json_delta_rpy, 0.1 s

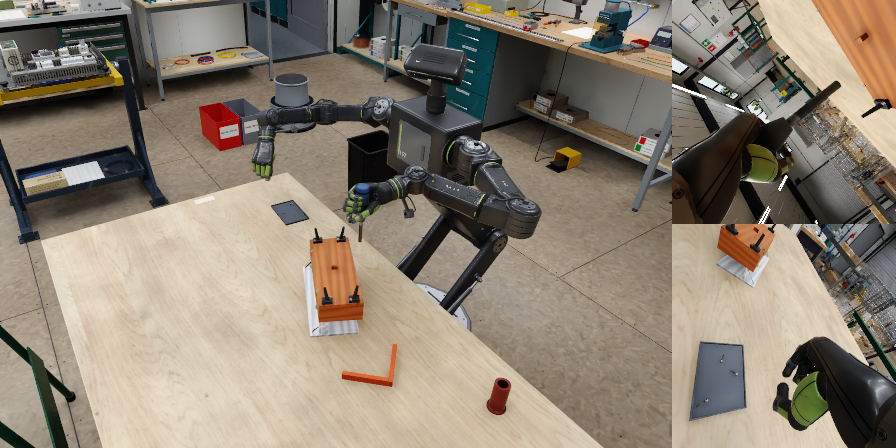R 466 -366 138, 1 1 -100, 62 78 2, 1, tips 18 35 106, 18 59 108, 7 44 74, -10 40 66, -21 40 59. L 522 261 335, 86 50 -11, -49 86 15, 0, tips 16 -43 124, 17 -53 123, 6 -42 78, -10 -38 74, -23 -36 72. Base. Camera 1193 1204 1103, -45 -69 -56, -84 54 2

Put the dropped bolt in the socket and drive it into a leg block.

{"right": {"position": {"x": 0.6, "y": 2.9, "z": -2.3}, "rotation": {"roll": 0.1, "pitch": 0.0, "yaw": 5.7}, "grip": 0.01}}
